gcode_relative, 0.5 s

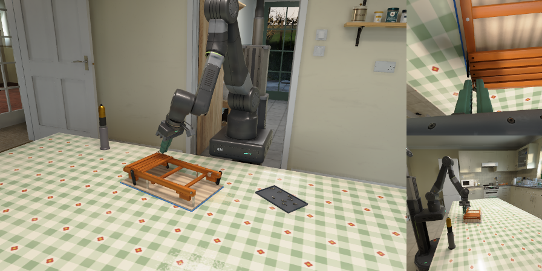R 422 -230 91, -11 -39 -91, 97 -24 -1, 6. Base. Camera 1383 274 504, -90 -32 -31, -34 94 3

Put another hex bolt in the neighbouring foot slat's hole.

G91 G1 X0.3 Y-0.6 Z-3.7 A0.0 B0.0 C0.0 S0.1
